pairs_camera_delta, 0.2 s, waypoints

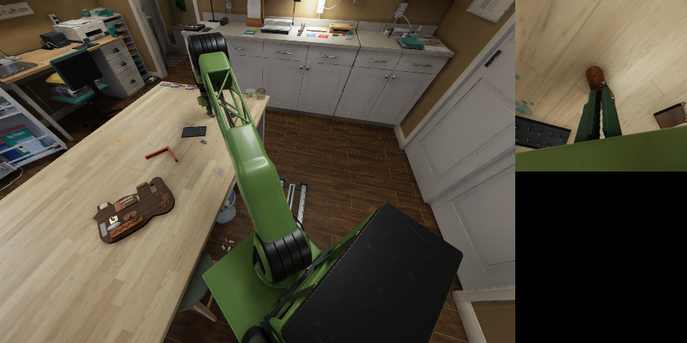R -329 -400 1217, 0 63 78, 73 -54 43, 7. Base. Camera 710, 0 -63 -78

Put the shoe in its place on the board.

position x=-3 y=-9 z=-29 rotation rx=+0.0 ry=-2.0 rz=-2.5 grip=-2 | base forward=+0 left=+0 turn_left=+0.0
